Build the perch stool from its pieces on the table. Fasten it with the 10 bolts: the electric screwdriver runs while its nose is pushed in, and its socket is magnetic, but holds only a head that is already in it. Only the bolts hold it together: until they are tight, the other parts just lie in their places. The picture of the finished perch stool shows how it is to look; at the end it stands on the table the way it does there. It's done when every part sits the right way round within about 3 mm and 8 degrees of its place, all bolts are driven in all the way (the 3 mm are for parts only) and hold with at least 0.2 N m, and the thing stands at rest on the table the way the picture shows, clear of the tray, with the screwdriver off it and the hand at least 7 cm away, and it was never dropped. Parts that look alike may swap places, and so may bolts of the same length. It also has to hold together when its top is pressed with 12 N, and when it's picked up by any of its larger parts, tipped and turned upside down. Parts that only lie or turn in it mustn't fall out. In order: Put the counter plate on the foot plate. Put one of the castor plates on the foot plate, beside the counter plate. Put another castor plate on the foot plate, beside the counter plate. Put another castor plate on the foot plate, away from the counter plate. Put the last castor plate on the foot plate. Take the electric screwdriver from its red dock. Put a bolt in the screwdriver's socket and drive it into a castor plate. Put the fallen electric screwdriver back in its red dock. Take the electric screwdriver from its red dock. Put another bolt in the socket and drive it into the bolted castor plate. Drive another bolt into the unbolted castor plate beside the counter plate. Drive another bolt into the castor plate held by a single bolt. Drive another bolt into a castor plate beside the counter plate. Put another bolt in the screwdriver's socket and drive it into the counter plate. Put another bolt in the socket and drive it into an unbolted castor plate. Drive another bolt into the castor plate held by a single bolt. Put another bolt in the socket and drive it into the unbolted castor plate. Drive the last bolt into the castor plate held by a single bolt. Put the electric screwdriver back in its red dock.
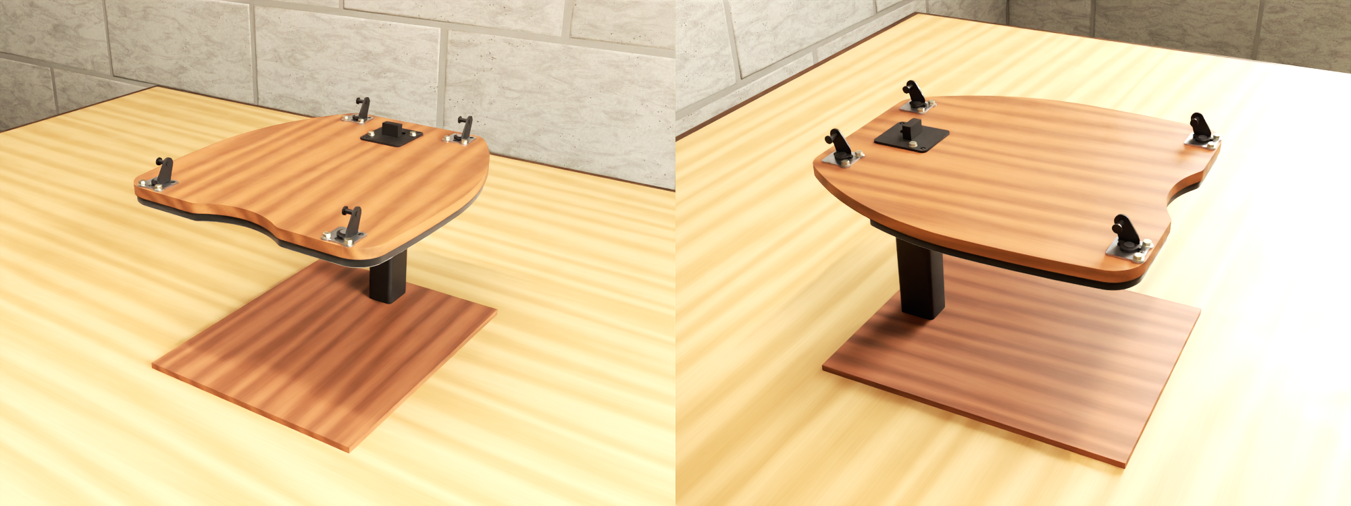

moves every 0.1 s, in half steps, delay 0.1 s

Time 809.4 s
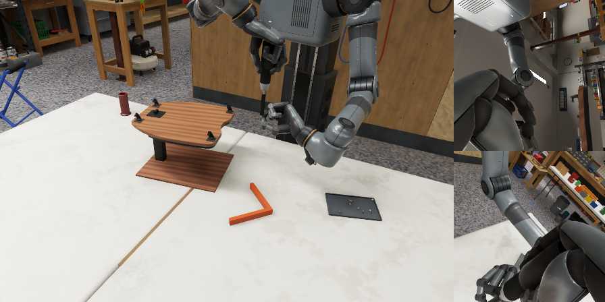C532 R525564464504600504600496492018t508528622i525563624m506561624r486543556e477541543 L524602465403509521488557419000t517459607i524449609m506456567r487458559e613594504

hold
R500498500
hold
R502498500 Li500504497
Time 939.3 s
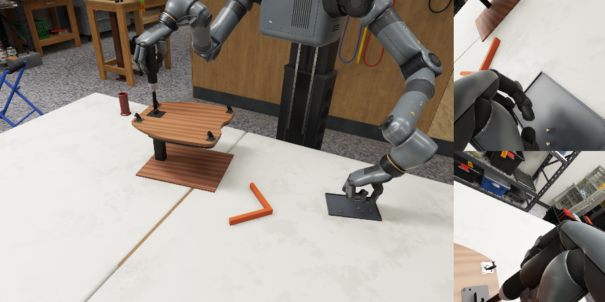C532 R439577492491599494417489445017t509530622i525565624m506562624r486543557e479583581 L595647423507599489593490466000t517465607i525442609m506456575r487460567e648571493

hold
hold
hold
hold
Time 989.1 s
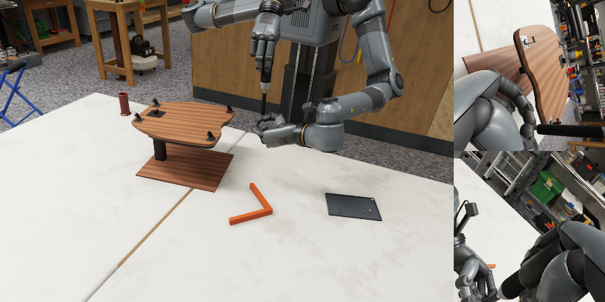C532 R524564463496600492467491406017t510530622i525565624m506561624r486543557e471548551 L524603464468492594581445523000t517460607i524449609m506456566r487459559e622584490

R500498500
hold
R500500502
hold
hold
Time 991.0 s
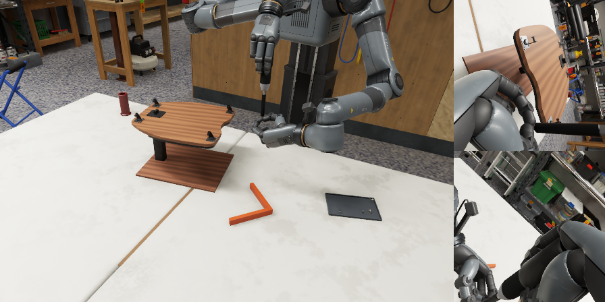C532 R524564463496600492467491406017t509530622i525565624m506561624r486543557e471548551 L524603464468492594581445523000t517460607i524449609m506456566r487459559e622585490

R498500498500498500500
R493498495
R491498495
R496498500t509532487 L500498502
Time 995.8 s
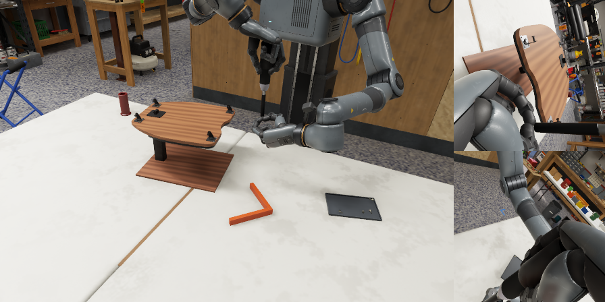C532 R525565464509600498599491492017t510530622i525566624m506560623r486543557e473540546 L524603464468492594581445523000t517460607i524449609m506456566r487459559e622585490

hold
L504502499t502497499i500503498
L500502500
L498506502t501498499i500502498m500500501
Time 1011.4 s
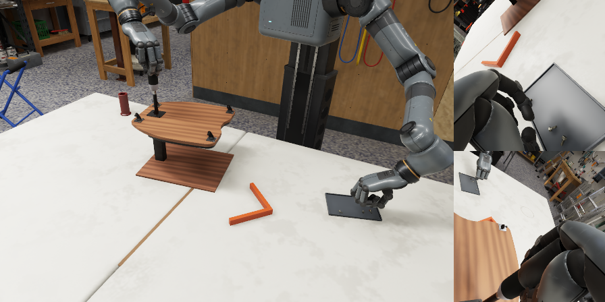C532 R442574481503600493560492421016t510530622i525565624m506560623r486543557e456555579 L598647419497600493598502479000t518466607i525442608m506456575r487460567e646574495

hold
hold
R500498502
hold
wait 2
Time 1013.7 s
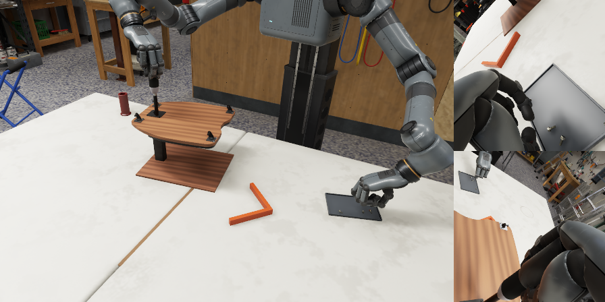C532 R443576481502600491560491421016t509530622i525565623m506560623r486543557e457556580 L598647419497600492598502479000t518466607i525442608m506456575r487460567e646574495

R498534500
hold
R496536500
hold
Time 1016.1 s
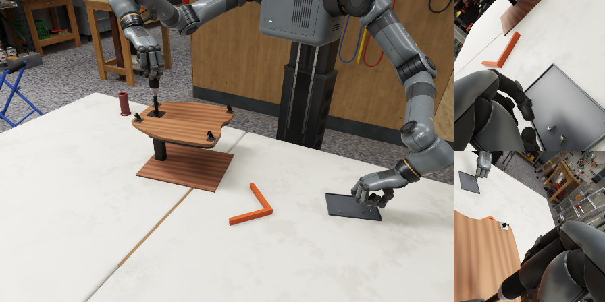C532 R443577481503600491560491421016t509530622i525565624m506560623r486543557e457556580 L598647419497600492598502479000t518466607i525442608m506456575r487460567e646574495

hold
hold
hold
R498536504504500497500t515531487
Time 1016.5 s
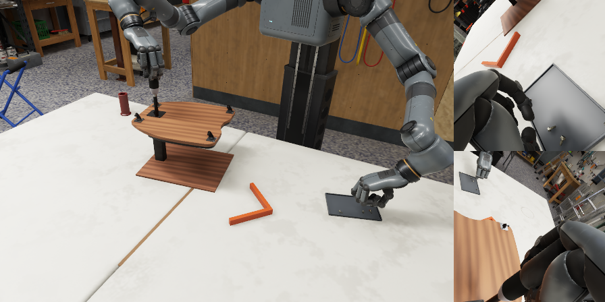C532 R443577481504600491561491421014t505532621i525564623m506561623r486543557e457557580 L598647419497600492598502479000t518466607i525442608m506456575r487460567e646574495

hold
hold
hold
R498538502
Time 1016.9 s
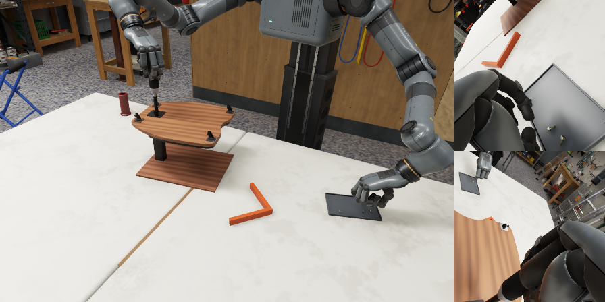C532 R443577481503599491561490421014t506532621i525564624m506560623r486543557e457557580 L598647419497600492598502479000t518466607i525442608m506456575r487460567e646574495

hold
Re520532486
Le504494497
hold
hold
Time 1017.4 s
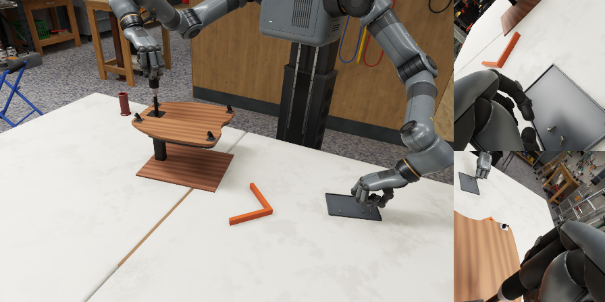C532 R443577481503599491561490421014t506532621i525564624m506560623r486543557e459559578 L598646419497600492598502479000t518466607i525442608m506456575r487460567e647574495

hold
hold
hold
hold
hold
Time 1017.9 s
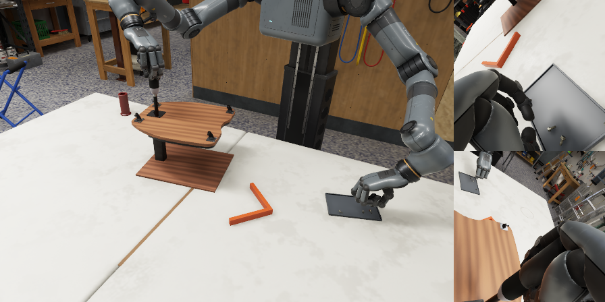C532 R443577481503599491561491421014t506532621i525565624m506560623r486543557e459559578 L598647419497600492598502479000t518466607i525442608m506456575r487460567e647574495

hold
R496536501
R498522502 L498512502
R498506502 L499524508
R498490500 L501530512
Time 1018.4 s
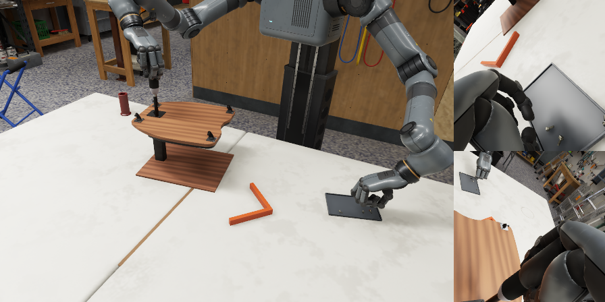C532 R443576481504600492561491421015t507531621i525565624m506560623r486543557e459559578 L598649420497600492598502479000t518466607i525442608m506456575r487460567e647574496

R500474502t513532486 L502528512
R502460502i499483494 L505522511
R506444503 L503516504
R512454503502498500500t510533486m500488494 L502510502
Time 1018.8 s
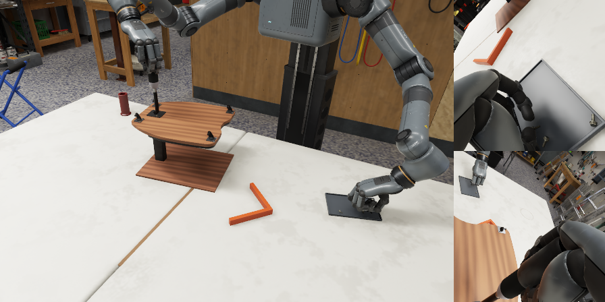C532 R443569481505600493561491421015t509531622i525566624m506559623r486543557e457555576 L599654422497600493598501479000t518466607i525442608m506456575r487460567e646576496

R518466498502492500500
R537474491500484498500t509533486
R562478486500480498500
R583480480500476500500
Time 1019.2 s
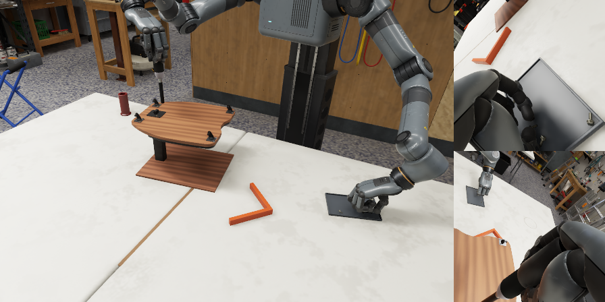C532 R451563480506600494568492428015t509531622i525566624m506559623r486543557e458553573 L598655422497600493598501479000t518466607i525442608m506456575r487460567e646576496

R593482479500476500500
R597486480500476500500
R599486480500476500500t509532486
R597488480500476500500
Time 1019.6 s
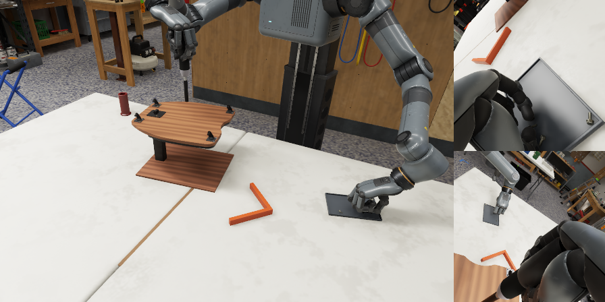C532 R473560475506600495581492442014t508531622i525565624m506559623r486543557e462554566 L599655422497600493598502479000t518466607i525442608m506456575r487460567e646576497

R599488478498476500500
R599492478498476500500
R599496478500476498500
R599496478500476498500
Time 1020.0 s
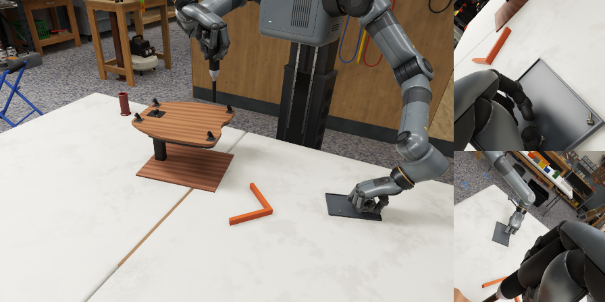C532 R495558470507600496590492458014t508531621i525565624m506559623r486543557e468553557 L599655422497600492598501479000t518466607i525442608m506456575r487460567e646576496

R597496480500476500500
R591494481500474500500t509532486
R585496482498474500500e527478461
R574502485498476500500e514468471
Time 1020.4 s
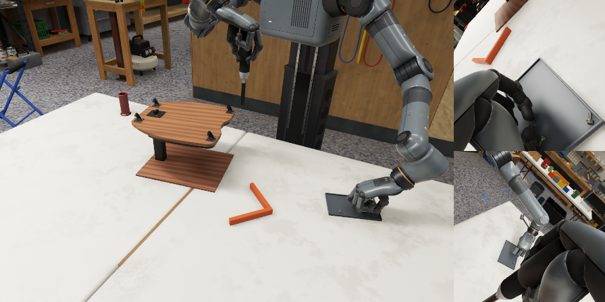C532 R515558466508600497597492476014t507532621i525565624m506559623r486543557e475550548 L599655422497600492598502479000t518466607i525442608m506456575r487460567e646576497

R560510487500478500500e507462477
R537518493500482498500
R519524496498486498500e503488494
R508518501498492500500
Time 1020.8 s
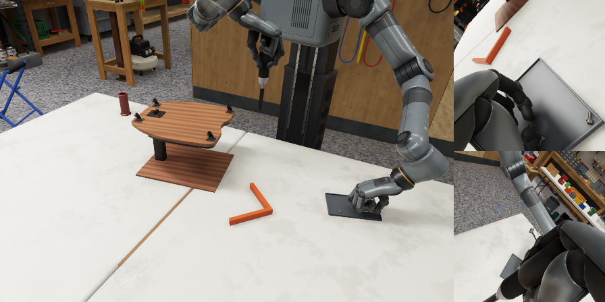C532 R525562464508600499599491491014t507532621i525565624m506559623r486543557e477544544 L599655422497600493598502479000t518466607i525442608m506456575r487460567e646576497

R500506502500498500500
hold
hold
hold
Rt509531487 L500500500
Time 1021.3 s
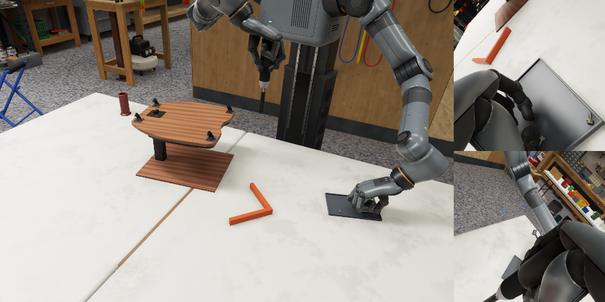C532 R525563464508600499599491492014t507532621i525565624m506559623r486543557e476544544 L599655422497600493598502479000t518466607i525442608m506456575r487460567e646576497

L500502500
hold
L500502500
L500504500
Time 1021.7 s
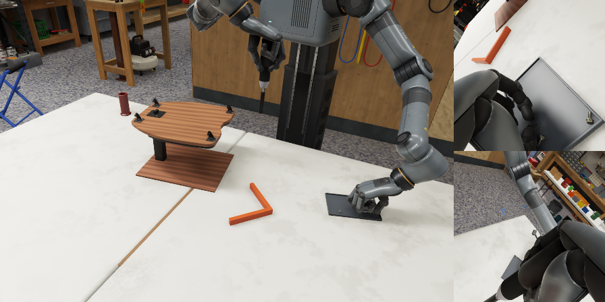C532 R525563464508600499599491492014t506532621i525565624m506559623r486543557e476544544 L599655422497600493598502479000t518466607i525442608m506456575r487460567e645576496

hold
L500504500
L500504500
L500504502
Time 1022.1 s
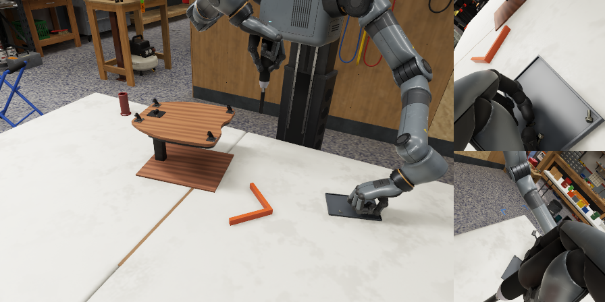C532 R525563464508600499599491492014t506532621i525565624m506559623r486543557e476544544 L599656422497600493598502479000t518465607i525442608m506456575r487460567e645577496

L500500500
L500498502
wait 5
L500500500
Lt500497500i500503500
Lt500495500i500504500
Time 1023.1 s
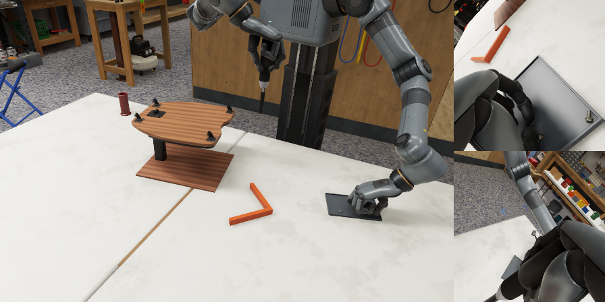C532 R525563464508600499599491492014t506532621i525565624m506559623r486543557e476544544 L598656422497600493598502479000t518465607i525442608m506456575r487460567e645577496

Li500504500
Lt500496500i500504500
Lt500497500i500504500
Lt500497500i500504500
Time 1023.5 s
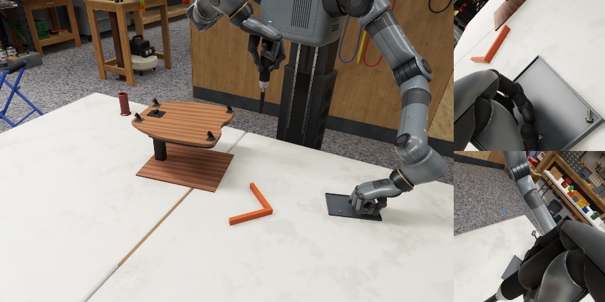C532 R525563464508600499599491492014t506532621i525565624m506559623r486543557e476544544 L598656422497600493598502479000t518460607i524447609m506456575r487460567e645577496

Lt500500499i500501499m500500499
Lm500500497r500500498
Rt510531487 Lt500498499i500502499r500500497
Lt500498500m500500497
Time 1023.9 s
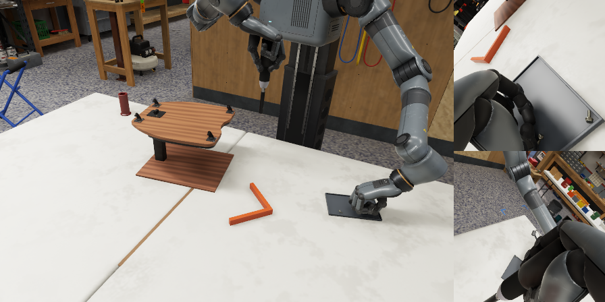C532 R525563464508600499599491492014t506532621i525565624m506559623r486543557e476544544 L598656422497600493598502479000t517460607i524447608m506456573r487460565e645577496

Lm500500497r500500497
hold
Lt501497499i500504498m500500498r500499498
L500498502m500500497r500499498
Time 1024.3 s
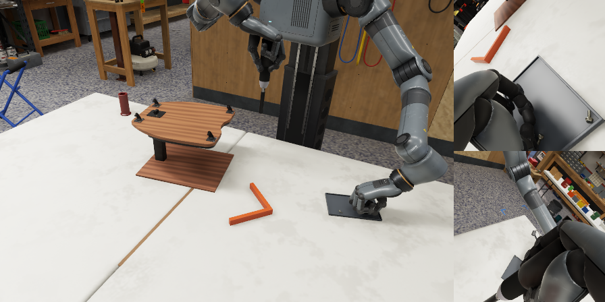C532 R525563464508600499599491492014t506532621i525565624m506559623r486543557e476544544 L598656422497600493598502479000t517460607i524448609m506456570r487459562e645577496

L502494502r500499498
L502490500r500499498
L500488500m500500499
L500486502r500500499
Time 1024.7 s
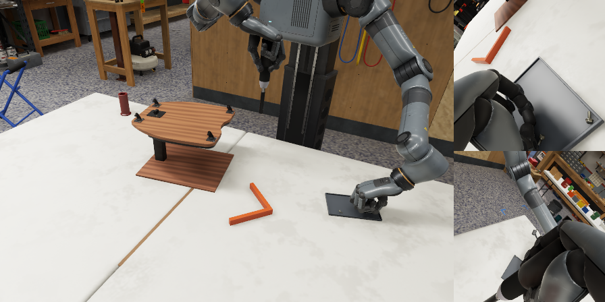C532 R525563464508600499599491492014t506532621i525565624m506559623r486543557e476544544 L599654422497600492598501479000t517460607i524448609m506456567r487458560e646576496

L500484502
L500484500m500500499
L500488500
hold
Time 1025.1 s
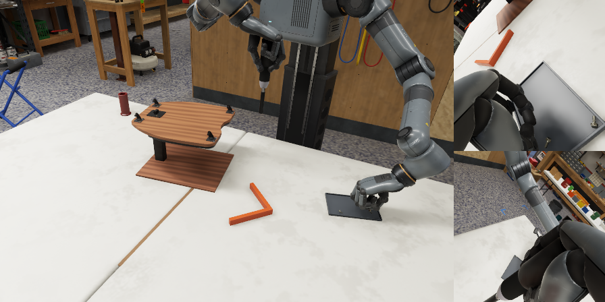C532 R525563464508600499599491492014t506532621i525565624m506559623r486543557e476544544 L599651422497600492598502479000t517460607i524448609m506456566r487458559e647575497

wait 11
Li500504497
hold
hold
hold
hold
hold
hold
hold
hold
hold
hold
Rm500489494
hold
hold
L496494501500504504500
L489484507497506510500
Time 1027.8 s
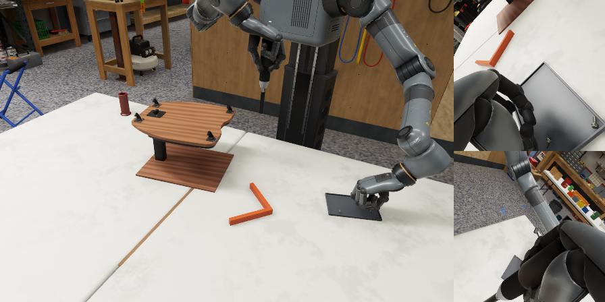C532 R525563464508600499599491492014t506532621i525565624m506559623r486543557e476544544 L598651422496600493598502478000t517460607i524448609m506456566r487458559e647575497

L478478513496510518500
L465478522495514526500
L454478529492518531500
L444478531492518531500
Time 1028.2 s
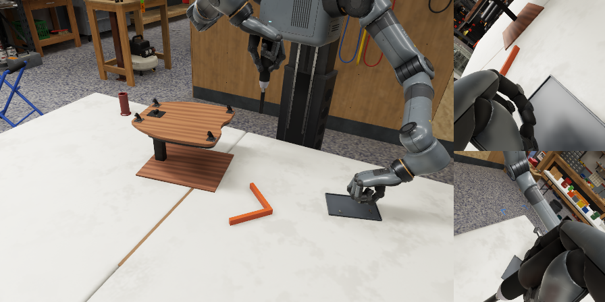C532 R525563464508600499599491492014t506532621i525565624m506559623r486543557e476544544 L592647425480597490594516469000t517460607i524448609m506456566r487458559e647577501

L436480532492518529500
L431478534492518531500t502497499
L431474536492518531500
L435472538494518532500
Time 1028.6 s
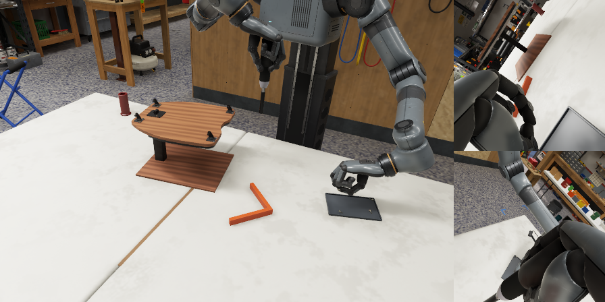C532 R525563464508600499599491492014t506532621i525565624m506559623r486543557e476544544 L577641433456589488583534455000t517460607i524448609m506456566r487458559e644582504

L439468539494518532500
L441466537492516531500
L443462539492518531500
L446458542494518530500
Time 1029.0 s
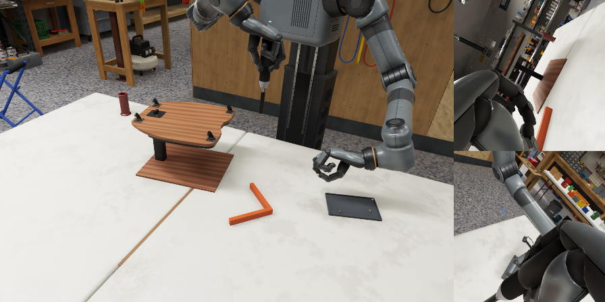C532 R525563464508600499599491492014t506532621i525565624m506559623r486543557e476544544 L563634441435576490566549443000t517460607i524448609m506456566r487458559e639586508

L451454538494518530500
L455450537492518531500e485510504
Ri499483494 L455450537492518531500
L455452539494518532500
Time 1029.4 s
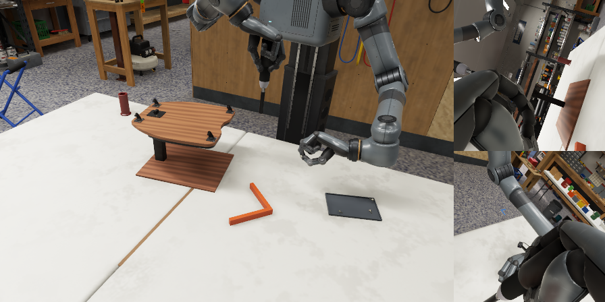C532 R525563464508600499599491492014t506532621i525565624m506559623r486543557e476544544 L551622450419558496545558432000t517460607i524448609m506456566r487458559e636589509

L453452538492518531500
L455454539492518531500
L457458537494518530500
L458462531492518529500
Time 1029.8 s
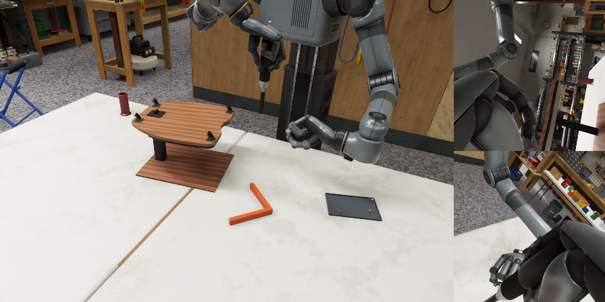C532 R525563464508600499599491492014t506532621i525565624m506559623r486543557e476544544 L541611459407538505520562424000t517460607i524448609m506456566r487458559e629592510

L463468524492518531500
L466474518492518531500
L470480514495514526500
L473486509496512520500
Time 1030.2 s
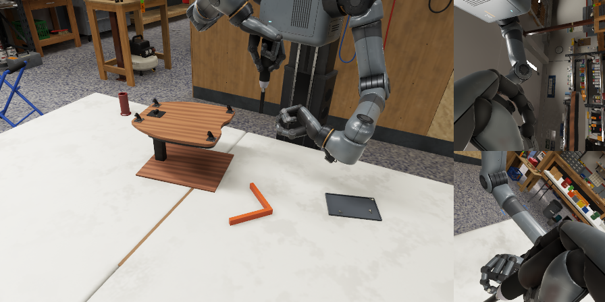C532 R525563464508600499599492492014t506532621i525565624m506559623r486543557e476544544 L533604464403516516496559419000t517459607i524448609m506456566r487458559e621594507

L481492506497508512500
hold
hold
L502498500500500500500
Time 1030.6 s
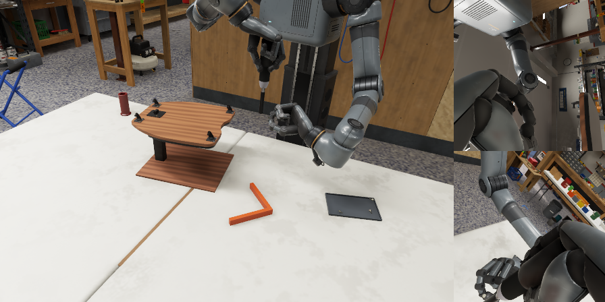C532 R525563464508600499599491492014t506532621i525565624m506559623r486543557e476544544 L530603465403509521488557419000t517459607i524448609m506456566r487458559e618594505

hold
hold
hold
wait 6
Rm500489495 L492500501
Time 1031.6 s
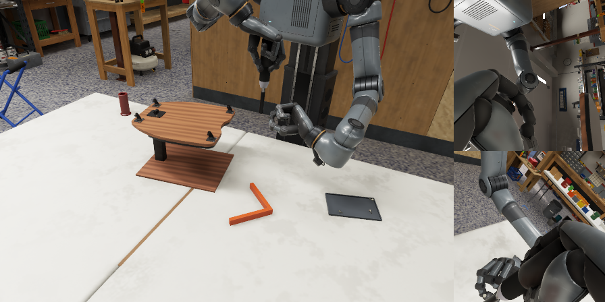C532 R525563464508600499599491492014t506532621i525565624m506559623r486543557e476544544 L530602465403509521488557419000t517459607i524448609m506456566r487458559e618594505

L484498500
L480498500
L478498501
L480498501
